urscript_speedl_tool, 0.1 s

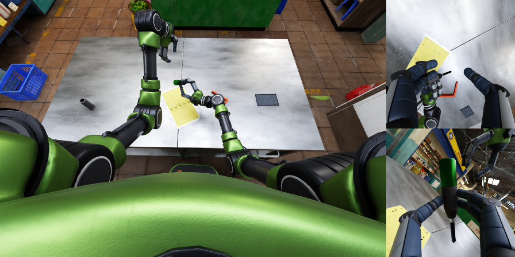R -59 647 532, -70 -26 67, 60 -72 35, 22, tips 0 -21 144, 12 19 145, -12 19 145. L -118 528 625, 2 99 16, 54 -14 83, 50, tips 0 34 145, 12 -33 146, -12 -33 146. Base. Camera 1577, 0 93 36, 100 0 0

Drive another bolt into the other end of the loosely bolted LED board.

speedl(in_tool([0.000, -0.002, 0.055, -0.09, -0.13, 0.30]), a=5) # right
rq_move(239) # right
set_thumb([0.000, 0.000, 0.000]) # right
set_index([0.000, 0.000, 0.000]) # right
set_middle([0.000, 0.000, 0.000]) # right
speedl(in_tool([0.000, 0.000, 0.000, 0.00, 0.00, 0.00]), a=5) # left
rq_move(154) # left
set_thumb([0.000, 0.000, 0.000]) # left
set_index([0.000, 0.000, 0.000]) # left
set_middle([0.000, 0.000, 0.000]) # left
set_base([0.000, 0.000, 0.00])
